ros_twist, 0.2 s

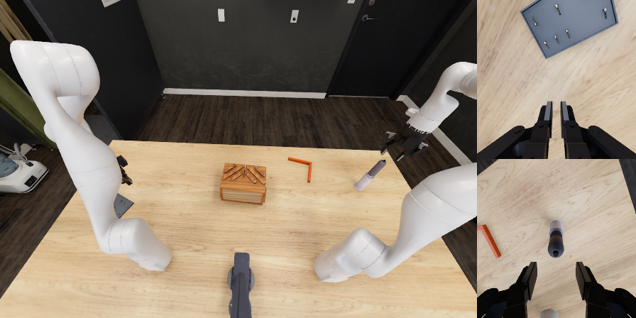R 439 -593 1030, 0 0 -100, -50 -87 0, 50. L 334 528 894, 2 -14 -99, 77 63 -7, 10. Camera -83 4 1581, 64 4 -77, 6 -100 0

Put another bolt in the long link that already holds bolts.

right_twist: {linear: {x: 0.000, y: 0.000, z: 0.000}, angular: {x: 0.00, y: 0.00, z: 0.00}}
right_gripper: {position: 0.050}
left_twist: {linear: {x: -0.061, y: 0.104, z: -0.091}, angular: {x: 0.19, y: 0.01, z: 1.02}}
left_gripper: {position: 0.010}
